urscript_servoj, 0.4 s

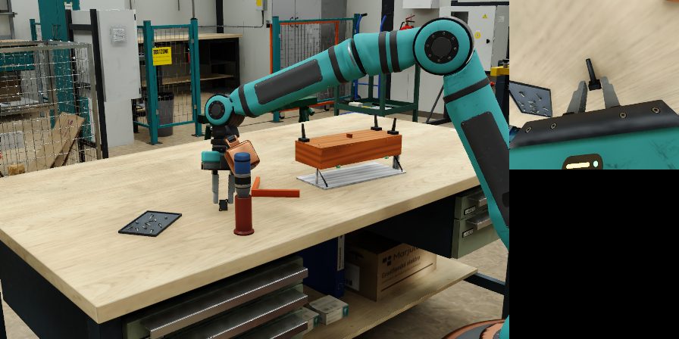R joints -34 21 92 14 71 -130, 665 474 29, -18 17 -97, -37 -93 -10, 27. Camera -587 1229 505, 80 -54 -26, -57 -82 -2
servoj([-0.5957, 0.3643, 1.6025, 0.2528, 1.2466, -2.2749])
rq_move(192)

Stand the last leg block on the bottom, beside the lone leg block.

servoj([-0.5957, 0.3613, 1.5937, 0.2519, 1.2589, -2.2715])
rq_move(177)
